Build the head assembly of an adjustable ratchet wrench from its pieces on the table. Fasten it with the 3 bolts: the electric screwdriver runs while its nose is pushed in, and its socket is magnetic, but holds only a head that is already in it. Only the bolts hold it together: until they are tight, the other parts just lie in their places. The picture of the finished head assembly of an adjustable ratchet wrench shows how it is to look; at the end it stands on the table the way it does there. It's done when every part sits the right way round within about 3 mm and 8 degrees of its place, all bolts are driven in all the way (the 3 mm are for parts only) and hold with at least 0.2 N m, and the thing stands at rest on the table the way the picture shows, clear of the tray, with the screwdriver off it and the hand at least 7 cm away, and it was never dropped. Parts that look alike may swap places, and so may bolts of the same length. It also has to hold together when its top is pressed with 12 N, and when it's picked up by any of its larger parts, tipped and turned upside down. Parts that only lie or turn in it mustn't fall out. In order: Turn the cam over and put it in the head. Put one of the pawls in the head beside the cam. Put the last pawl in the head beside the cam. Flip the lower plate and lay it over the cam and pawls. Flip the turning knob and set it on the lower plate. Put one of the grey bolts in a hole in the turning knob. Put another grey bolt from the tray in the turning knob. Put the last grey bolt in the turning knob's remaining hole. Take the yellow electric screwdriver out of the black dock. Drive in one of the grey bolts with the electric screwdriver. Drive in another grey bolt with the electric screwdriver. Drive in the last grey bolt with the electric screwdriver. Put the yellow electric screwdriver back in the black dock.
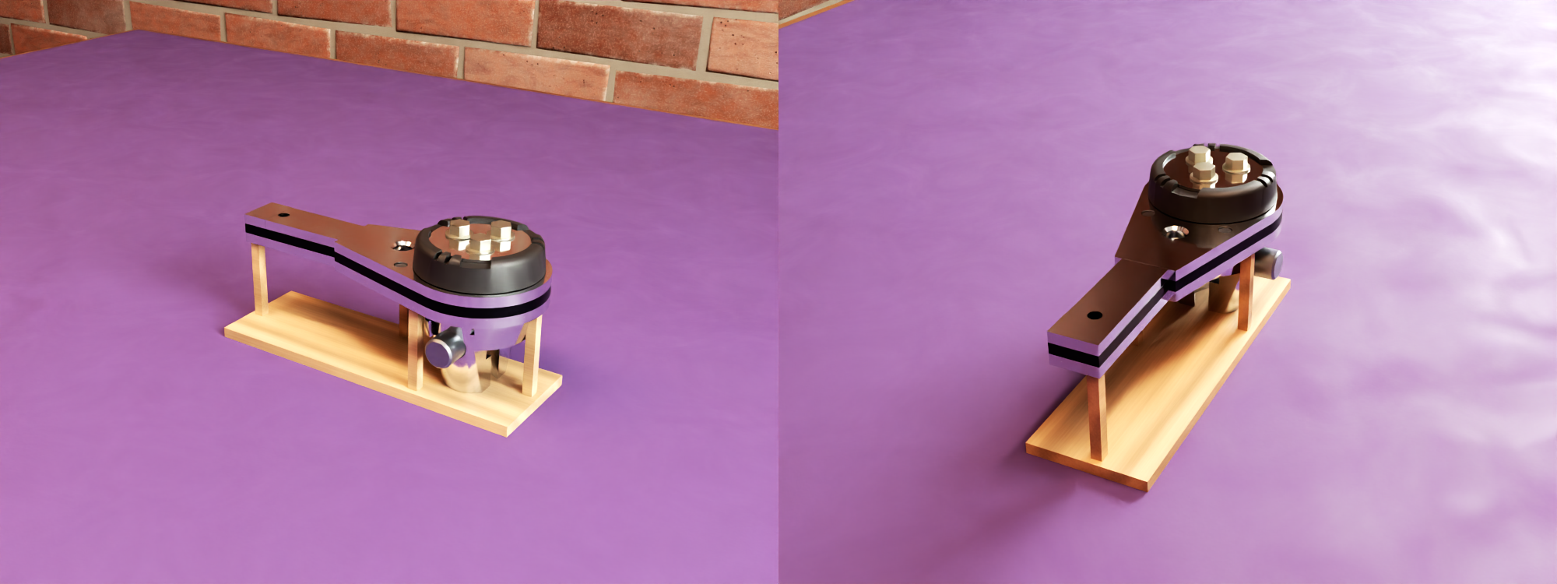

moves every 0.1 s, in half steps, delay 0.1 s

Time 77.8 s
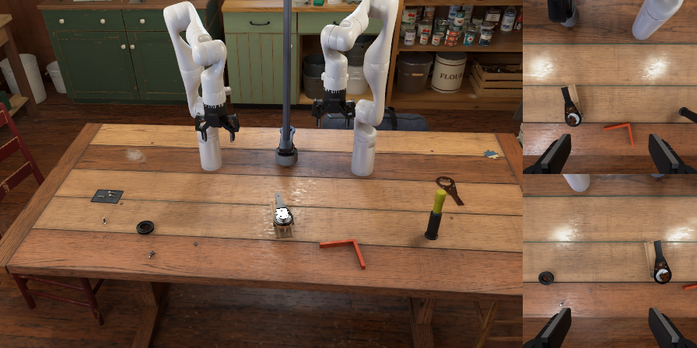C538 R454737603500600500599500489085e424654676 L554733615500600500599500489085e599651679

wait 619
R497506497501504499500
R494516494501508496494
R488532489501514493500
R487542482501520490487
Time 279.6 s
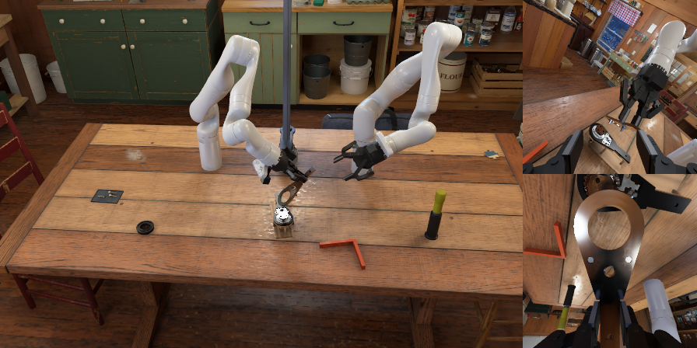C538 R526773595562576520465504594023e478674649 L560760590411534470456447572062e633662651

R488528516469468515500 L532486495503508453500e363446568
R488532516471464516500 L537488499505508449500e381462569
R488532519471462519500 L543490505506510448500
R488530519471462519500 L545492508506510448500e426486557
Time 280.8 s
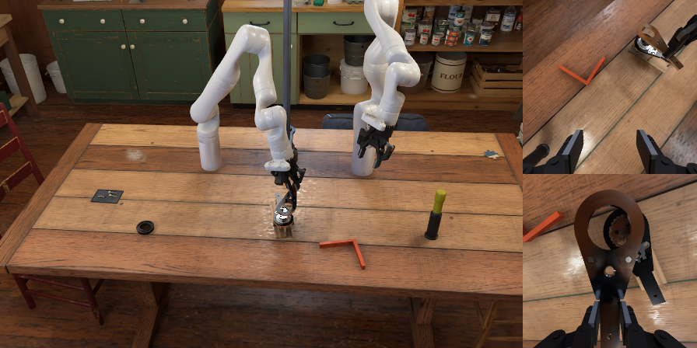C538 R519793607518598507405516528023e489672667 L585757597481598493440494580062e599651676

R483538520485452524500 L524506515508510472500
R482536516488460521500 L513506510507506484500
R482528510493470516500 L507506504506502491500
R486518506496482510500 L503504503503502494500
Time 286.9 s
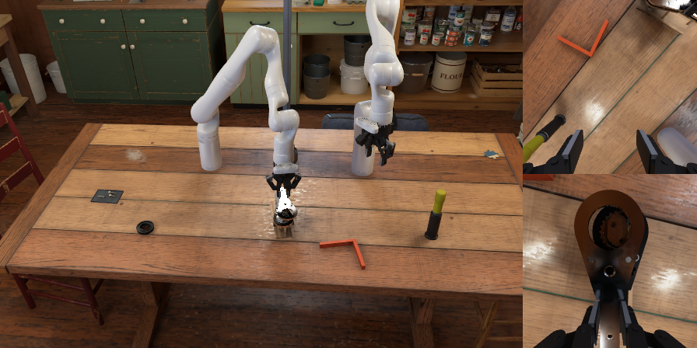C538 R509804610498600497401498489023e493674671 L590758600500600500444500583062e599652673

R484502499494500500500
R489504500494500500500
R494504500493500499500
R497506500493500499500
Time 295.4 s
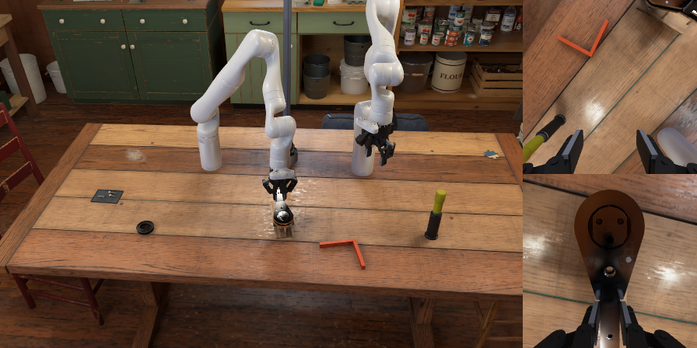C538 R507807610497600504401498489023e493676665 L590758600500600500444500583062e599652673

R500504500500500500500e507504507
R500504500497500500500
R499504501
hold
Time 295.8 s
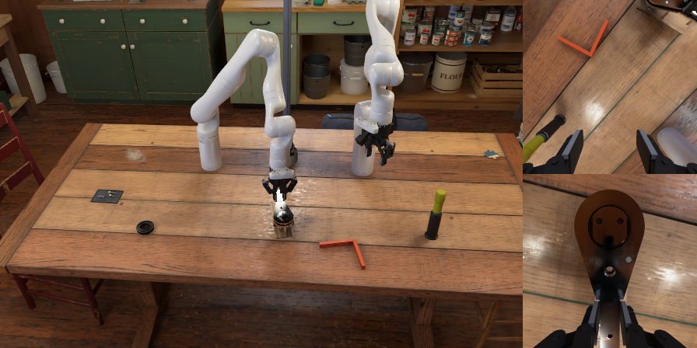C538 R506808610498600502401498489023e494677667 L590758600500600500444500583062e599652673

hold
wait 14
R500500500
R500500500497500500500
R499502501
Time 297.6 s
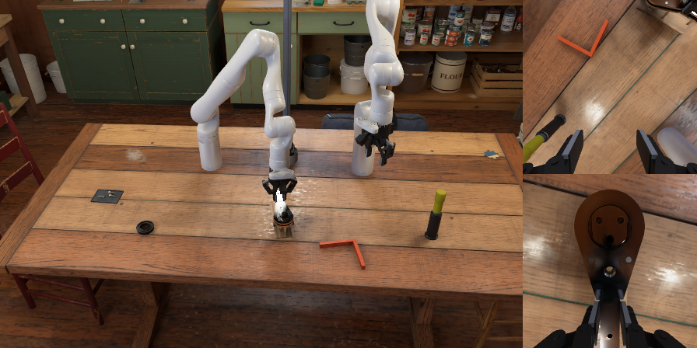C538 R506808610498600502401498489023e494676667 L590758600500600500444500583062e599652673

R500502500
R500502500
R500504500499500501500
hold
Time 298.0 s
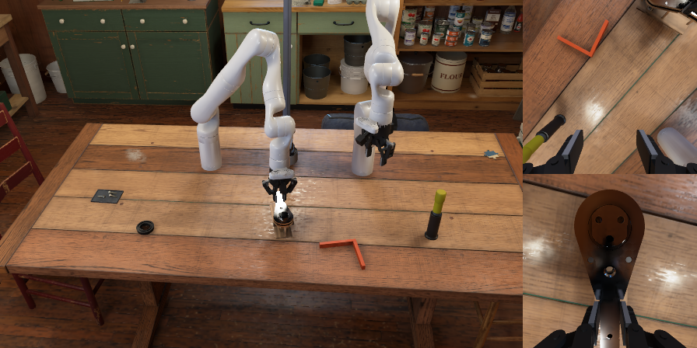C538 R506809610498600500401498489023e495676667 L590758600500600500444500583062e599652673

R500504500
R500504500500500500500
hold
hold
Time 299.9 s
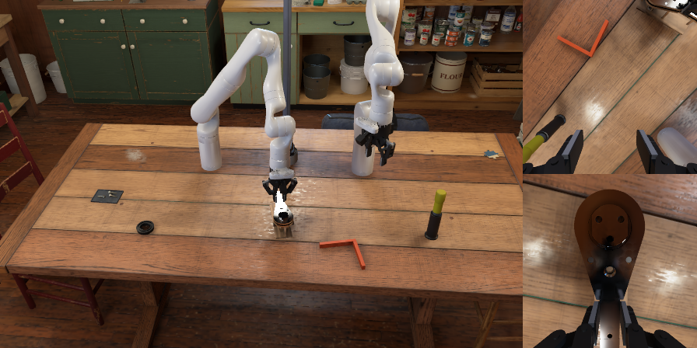C538 R506809610497600499401497489031e495677668 L590758600500600500444500583062e599652673

R500500500
hold
hold
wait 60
R500494500
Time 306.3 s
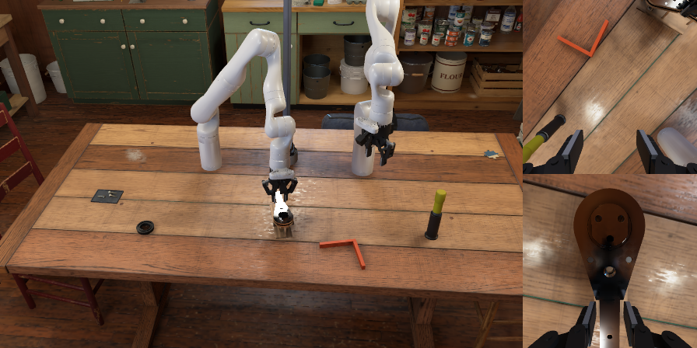C538 R506809610497600499401497489033e495677668 L590758600500600500444500583062e599652673

R497488500
R490482499499504499500
R477482498500512500504
R456484494500522500500
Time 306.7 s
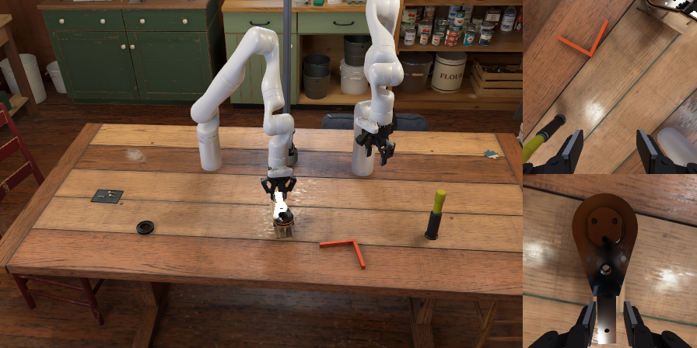C538 R504806610498600499400498493034e493675669 L590758600500600500444500583062e599652673

R435488493500532500507
R415496490500542500500
R405504489500548500505
R399508486499552499500e481496473
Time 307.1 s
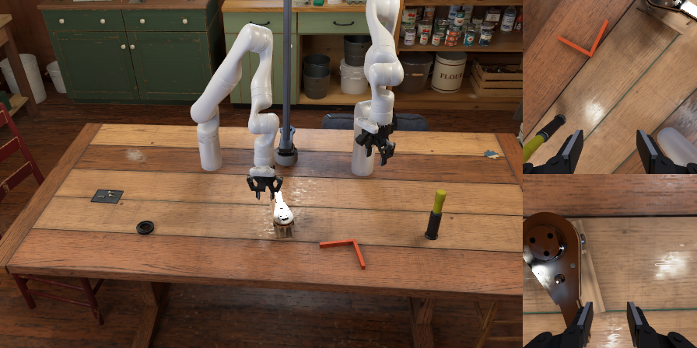C538 R487805608498600500403498522045e488672666 L590758600500600500444500583062e599652673

R402508486499552499505
R401510488500550500500
R397510489500550500505
R398512491500552500500
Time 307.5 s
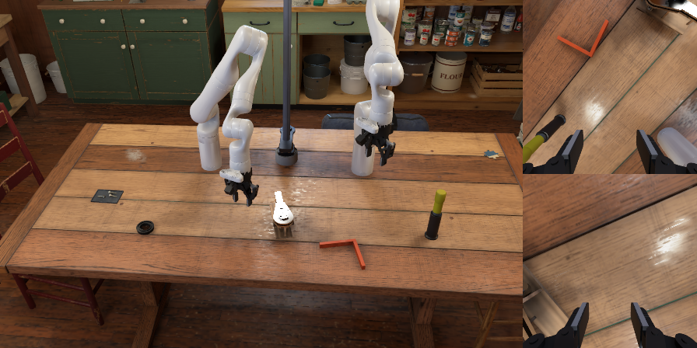C538 R466807604499600500418499557054e483672659 L590758600500600500444500583062e599652673

R397512489500552500504e479510452
R398512488500552500500
R396512486499552499505
R399512486499550499500
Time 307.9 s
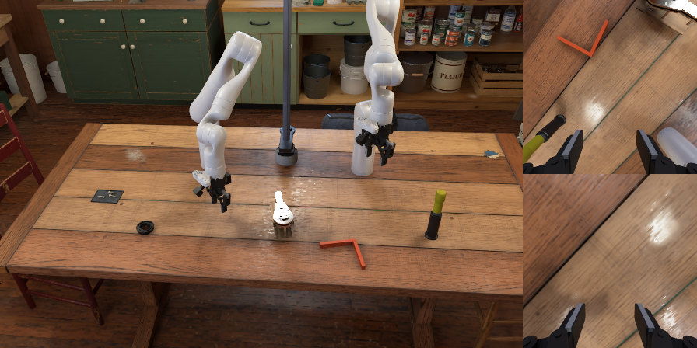C538 R444810601499600500446500584062e477674647 L590758600500600500444500583062e599652673

R399510486500550500505e471522441
R402508486500550500500
R402508486500552500504
R401508490500552500500
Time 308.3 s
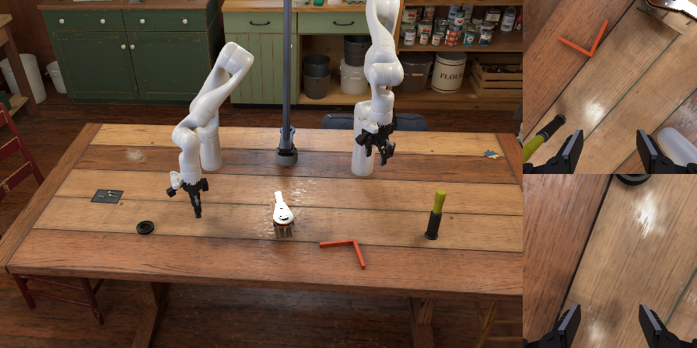C538 R423812598500600500482500598071e469679634 L590758600500600500444500583062e599652673

R399510492500552500505
R398510491500552500500e451534441
R401510490500550500504
R402510489499550499500
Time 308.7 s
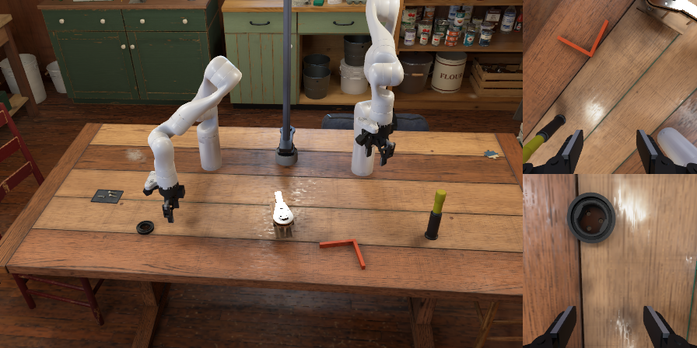C538 R401814596500600501520499598080e458686621 L590758600500600500444500583062e599652673

R404510488499550499503e442540447
R412514490500544500500
R426518493500536500500
R448522494500526500500
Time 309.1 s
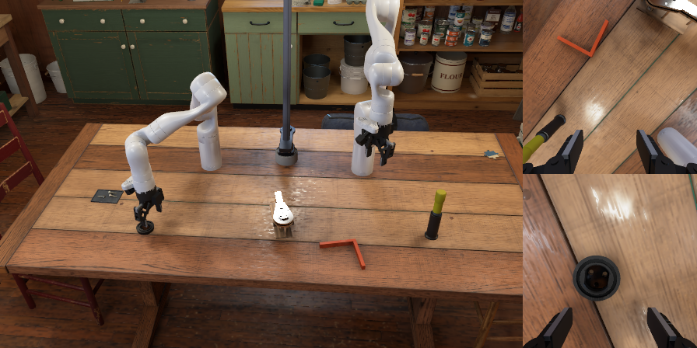C538 R382817593501600500551499586083e446695611 L590758600500600500444500583062e599652673

R467522496499516501500
R486516497499508501500
R493510499
R499504499
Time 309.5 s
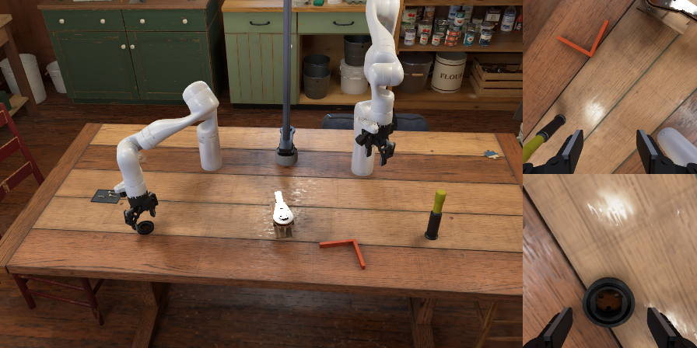C538 R378820593500600500558500582083e442698608 L590758600500600500444500583062e599652673

R500502500
hold
hold
hold
R500500500
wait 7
R500502500
R500506500
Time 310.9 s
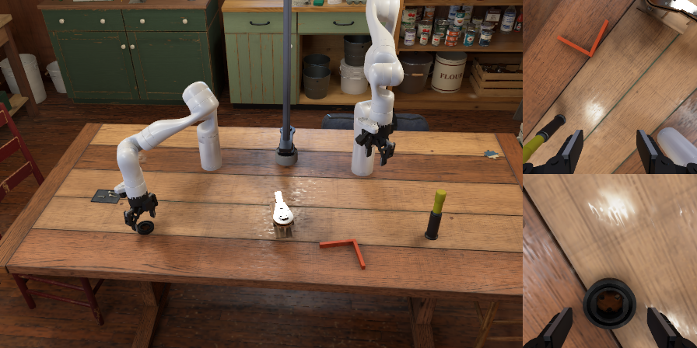C538 R378821593500600500558500582083e442699608 L590758600500600500444500583062e599652673

R499512501
R497518503
R497522503
R500518500
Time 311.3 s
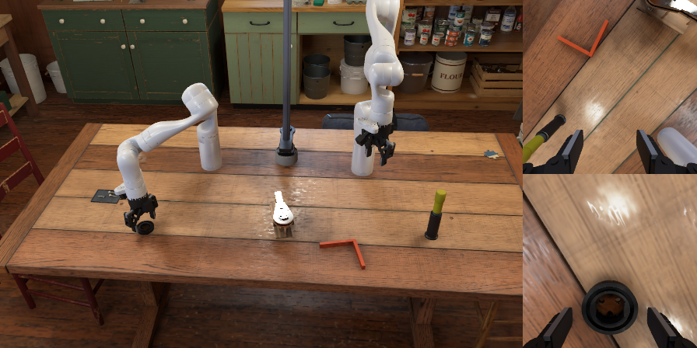C538 R377824593500600500558500582083e441700607 L590758600500600500444500583062e599652673

R500510500
R500504500500500500500
R500502500
hold
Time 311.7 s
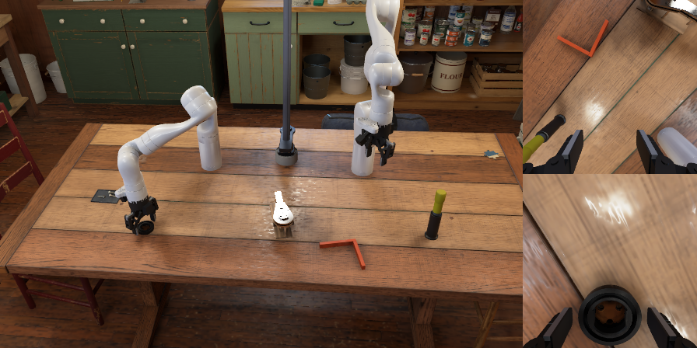C538 R377826593500600500558500582083e441701606 L590758600500600500444500583062e599652673

R500500500500500500475
R500500500
hold
hold
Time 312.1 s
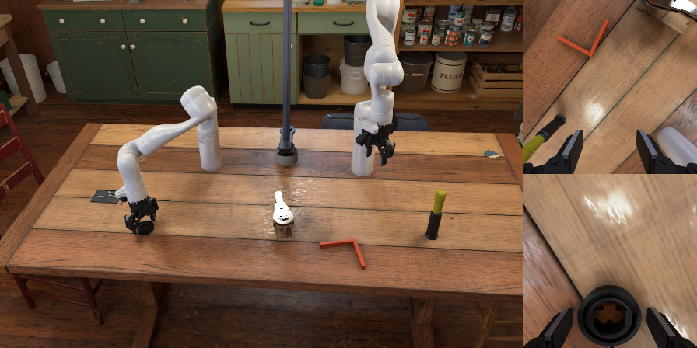C538 R377826593500600500558500582067e441701606 L590758600500600500444500583062e599652673

hold
hold
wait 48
R500496500 L494500500501496501500
R501490499 L483500500503490506505
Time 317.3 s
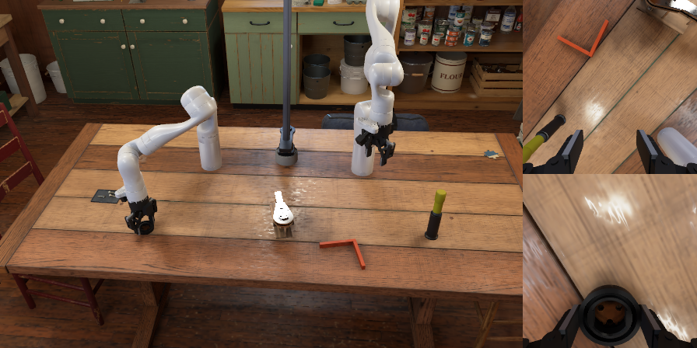C538 R377826593500600500558500582066e441701606 L590758600500600500443500583062e599652673

R507478498497498497500 L462502499507480510500
R516468501494494492500 L442502497512468514500
R531460502490490485500e484456529 L422500497517458517500e496504452
R550456501484484476500 L409498496522452521500e486506448
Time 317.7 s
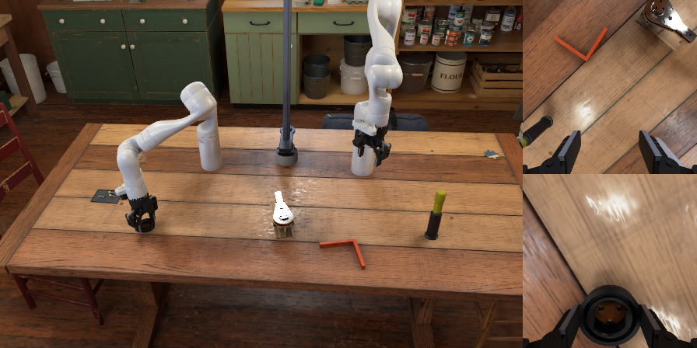C538 R380821593505600497555500583066e439695610 L580758600491599506430490570067e600652666

R568452502477480469500e443426559 L402500495524448521500e481508442
R581450503470476462500e410414579 L399502492529446519500e473510438
R588448501464474460500e393418591 L398502491531446519504
R589448503463474461500e390438588 L401502493533448518500
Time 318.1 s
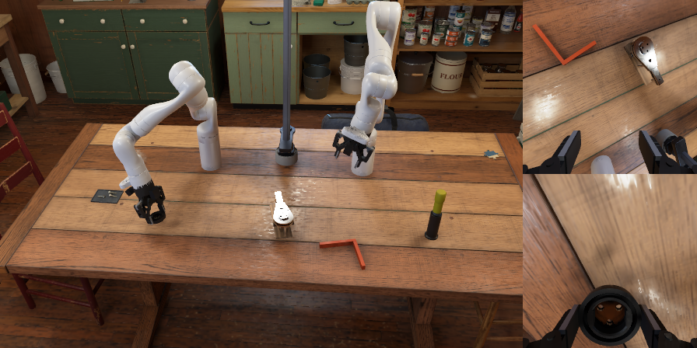C538 R395811593529594482541504591066e423679625 L559758598473595518412468534067e595654654

R588446504461474463500e393456583 L404502496536452515506e478516442
R586446505457476464500e395474574 L402500498537454513500
R586448505457480464500e397490564 L402498498538454512503
R585452504457482467500e399504553 L405496497538456512500
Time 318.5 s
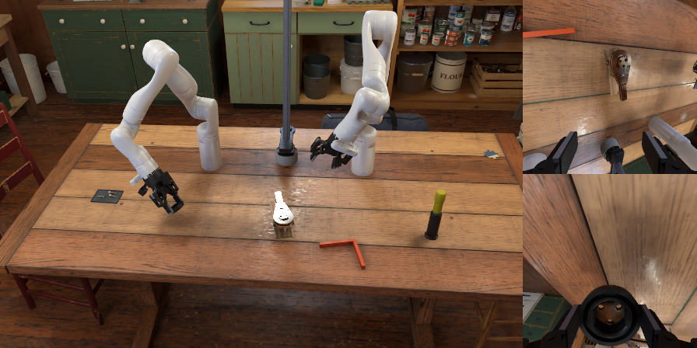C538 R414799594557575465527523593066e402672641 L538758597455585528411456491077e590658642

R582454504457484470500e399518544 L409498499540460511503
R579456507458486471500e397530537 L414498497541464509500
R575456506458488471500e394542532 L416500497540466508500
R572458506460490472500e392556526 L422500497538468506500
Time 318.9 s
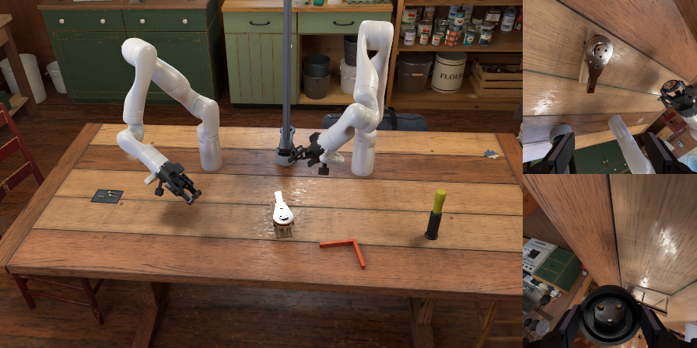C538 R432789596575548454524545586066e382676650 L519758596441572537421460453079e585663631

R568462507461492474500e390570522 L425500497540472505500
R565464507463496475500e390586519 L429500496540474505505
R564464506463496475500e393600516 L432502496537476505500
R562460505461498477500e398612510 L435500496535478504500
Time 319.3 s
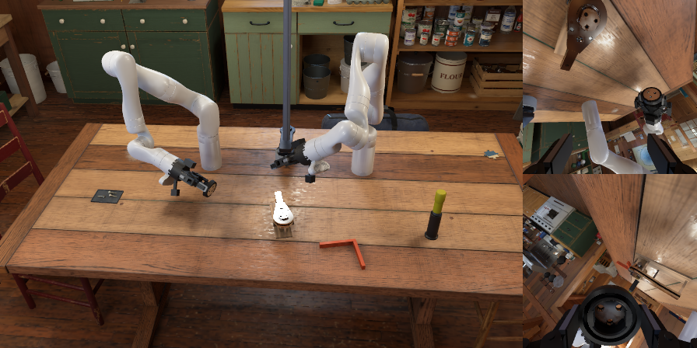C538 R446781597584520449529563572066e360693654 L503758595431559543434475429084e580669622

R559460505463500478500e407626505 L438502495534480502500
R559462505466500478500e417638500 L443502498530484504500
R555466506467500479500e428650494 L455504501523488502500
R554468508469502481500e443658490 L463506504516492501500
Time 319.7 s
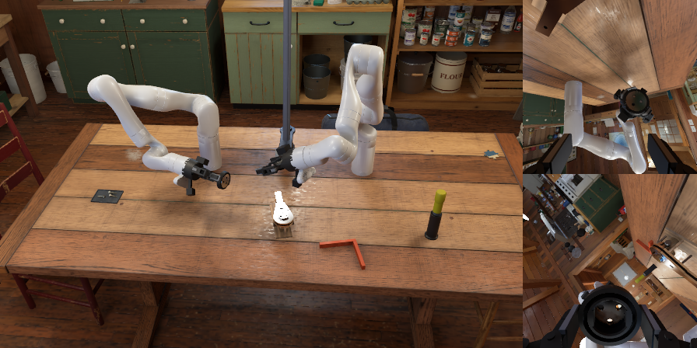C538 R459773598585493448538575554066e343720653 L490759594425547546445493417084e575674615

R552468506470504479500e459668488 L465504505513494501500
R554468508470504479500e474680483 L470508505510494501500
R554470508469504481500e497678475 L476508508
R545476505474504483500 L483506509
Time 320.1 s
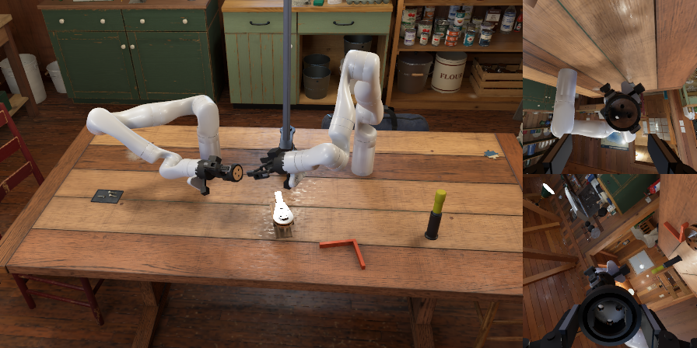C538 R470766600581470450550579534066e338755649 L483760595422543547448500414084e573677613

R530484501484502488500 L489504506
R517492500493500493500 L496502501
R511496500496500496500
L500500503
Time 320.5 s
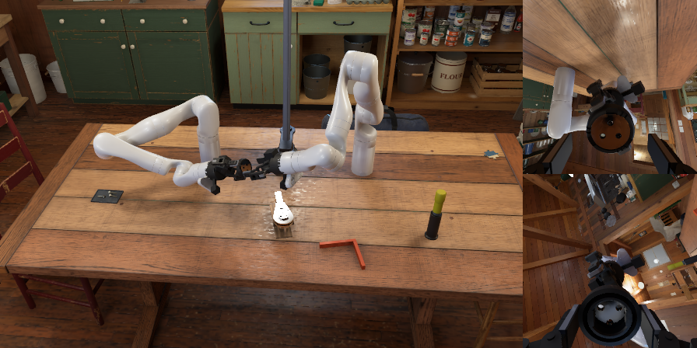C538 R476763600578459453557579525066e341767644 L481761596422542546449500414084e572677613

R503498500
hold
hold
hold
hold
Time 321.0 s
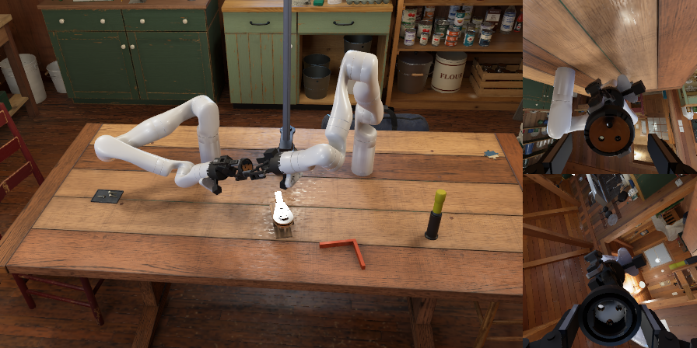C538 R476762600578458453557578525066e341767644 L481761596422542546449500414084e572677613

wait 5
L499500501
L496502504503500500500
L489504509
L485506513
L486506512
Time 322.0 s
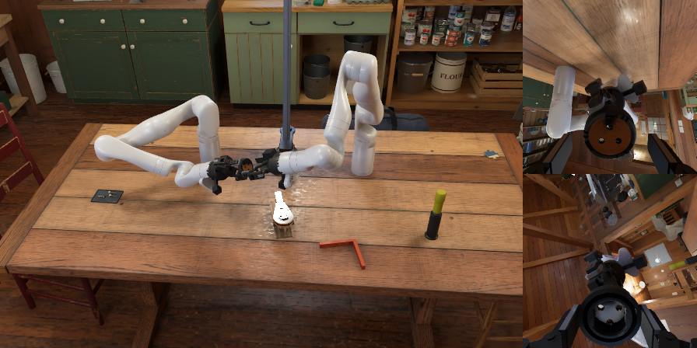C538 R476762600578458453557578525066e341767644 L479762598422542547448501414084e571677613

L490506507
L493506504
L493502504
hold
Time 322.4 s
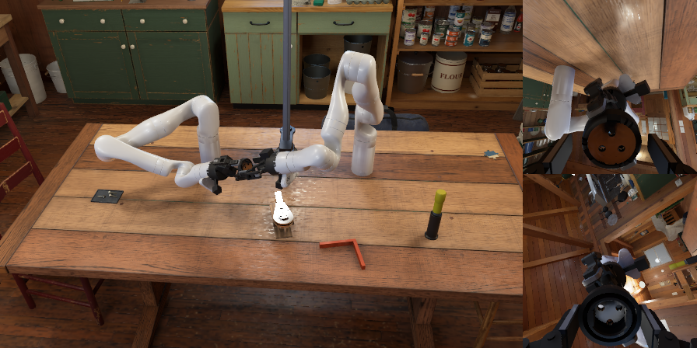C538 R476762600578458453557578525066e341767644 L477763599422542547449501414084e570677613

L497500500
L499500499500500500475
L500500500
hold
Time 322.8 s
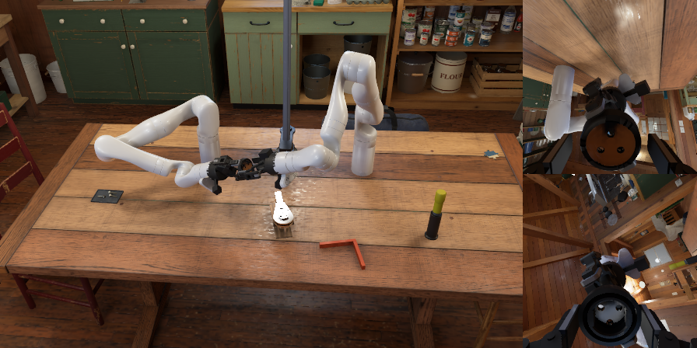C538 R476762600578458453557578525066e341767644 L477763599422542547449501414067e570678613

R500500500
hold
hold
L500500500500500500490
hold
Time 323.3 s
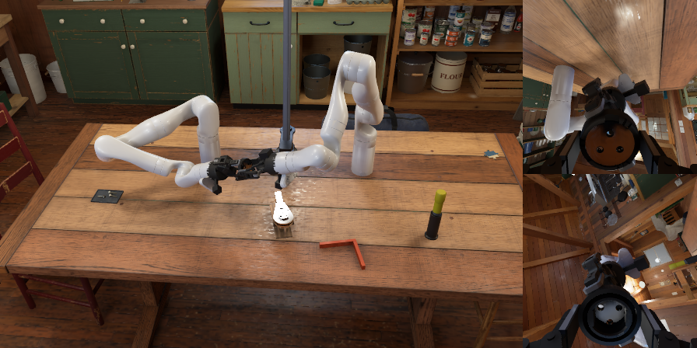C538 R476762601578458453557578525066e341768644 L477763599422542547449501414066e570678613

hold
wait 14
R500500500499500501518
hold
hold
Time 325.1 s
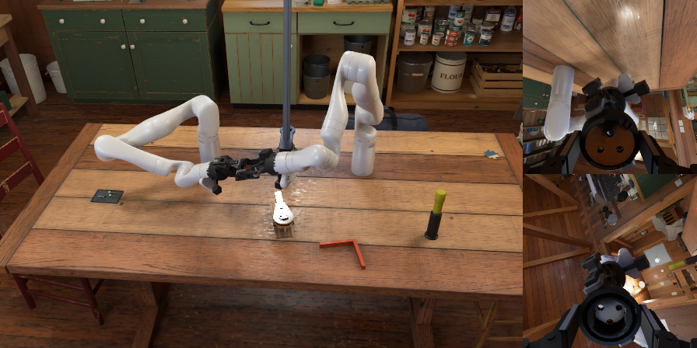C538 R476762600578458453557579524069e341767644 L477763599422542547449500414065e570678613

hold
hold
hold
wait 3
R496502501 L506498497499500499500
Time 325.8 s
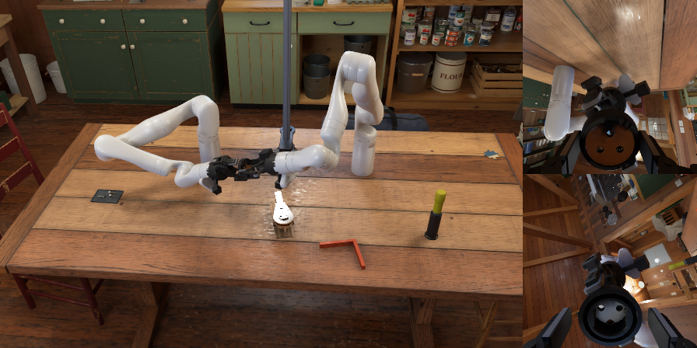C538 R476762600578458453557579524084e341767644 L477763599422542547449501414065e570678613

R489506506 L511500494497500497500
R478510512 L520506488496500490500
R471512516501502504500 L527520487491500480500
R464512520502502513500e471452556 L536536482484498468500
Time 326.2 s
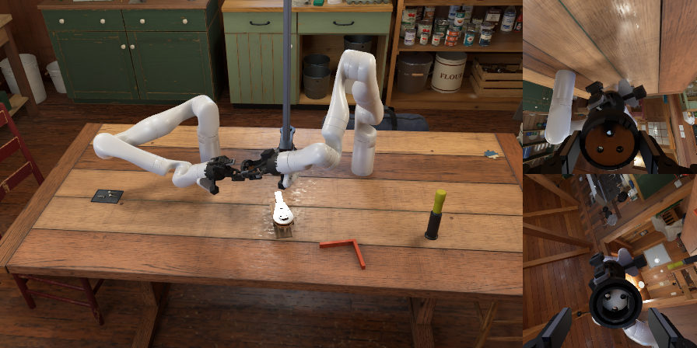C538 R472764603578459452556579524084e338765649 L481765597426549545449502414065e570676615

R459508522502502524500 L545550479479496458500
R459504516504504537500e473362583 L549554478475496454500
R462496513504504545500 L546556481475496454500
R465496511502504549500e510316593 L543554481475496454500
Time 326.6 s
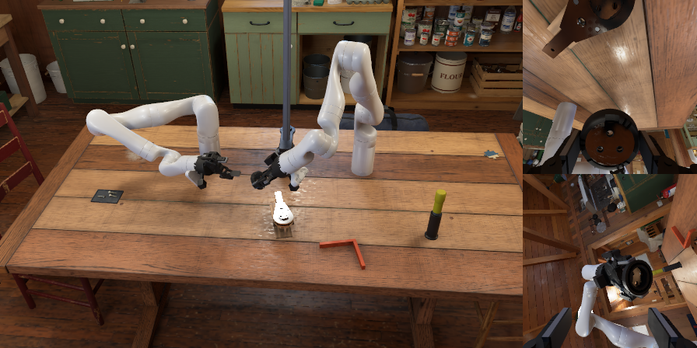C538 R464765606584480450536590524084e333738665 L491776593444576533452503412065e565671625

R466496509502502549500e533320593 L543554481477494455500
R466496509504500548500 L541552481477494455500
R468494508505498547500 L539548482478496459500
R470494508504498548500 L535544484478496462500
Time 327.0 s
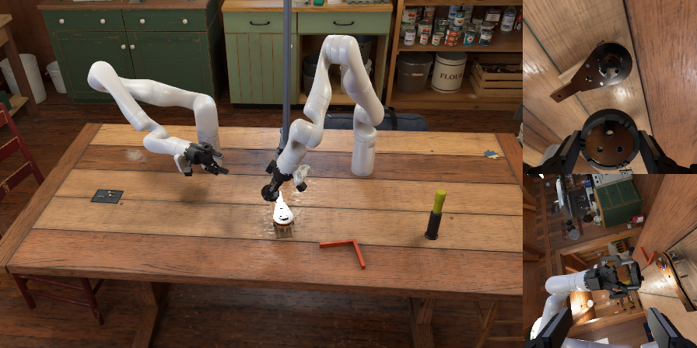C538 R456764609585516449498596527084e346698683 L501788588473595516458503410065e556670633

R469494506502496547500 L534542485480496466500
R468494508504492545500 L530540490481496471500
R465494508505490547500 L530540490484496473500
R465494511505488549500 L522538491488498478500
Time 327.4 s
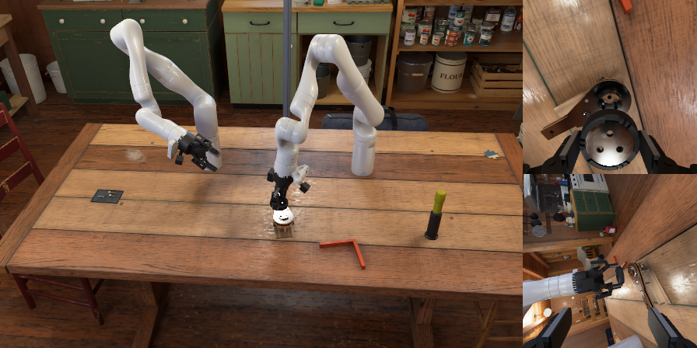C538 R450764610578542454468590529084e378666693 L506795586490599505460500408065e547672639

R461494512507486554500 L517534494491498483500
R455494512508482558500 L510526496493498490500
R454492514511478558500 L506518500
R455492515514476558500 L500510500499500499500
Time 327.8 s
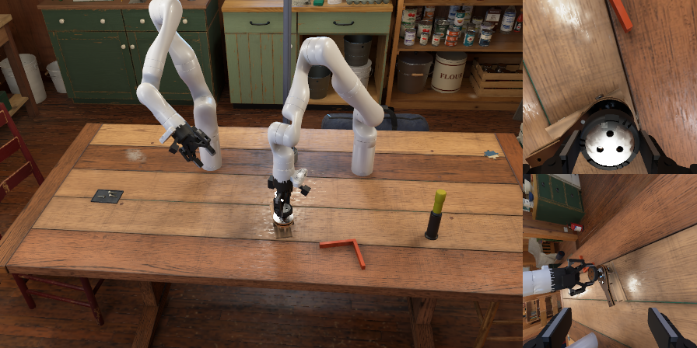C538 R440763613558573465431568527084e416653696 L509801585499600500462499408065e541675640

R458490515515476556500 L499504501
R459488513517474552500 L499502501
R461488512518474548500
R461490512518476542500e501500493
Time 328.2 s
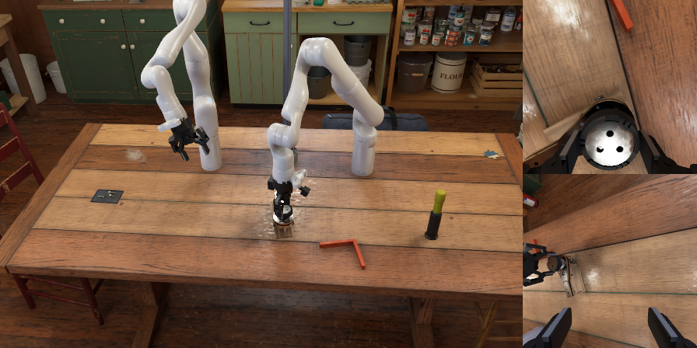C538 R430761617527595484406530517084e430651697 L509802585499600500461499408065e541675640

R463492512518478539500
R461492512521476542500 L500500500
R470492508518480534500
R482496505512488520500
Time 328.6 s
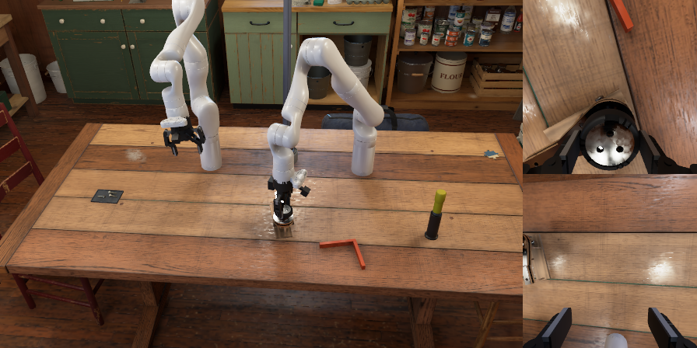C538 R423759619506600497400506507084e427652694 L509802585499600500461499408065e541675640

R492498503507492513500
R496500501
R499500501503498503500
hold
